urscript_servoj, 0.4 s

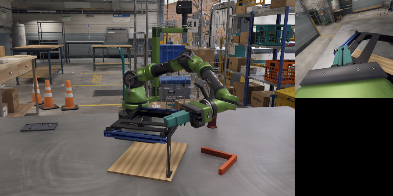R joints -2 67 -43 61 -67 94 -95, 424 -359 170, -50 -84 -19, -86 51 -1, 6. Camera 859 -1052 431, -58 78 -22, 80 60 0
servoj([-0.0395, 1.1690, -0.7544, 1.0708, -1.1771, 1.6382, -1.6653])
rq_move(239)

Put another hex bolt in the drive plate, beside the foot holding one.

servoj([-0.0380, 1.1791, -0.7534, 1.0665, -1.1784, 1.6418, -1.6718])
rq_move(255)
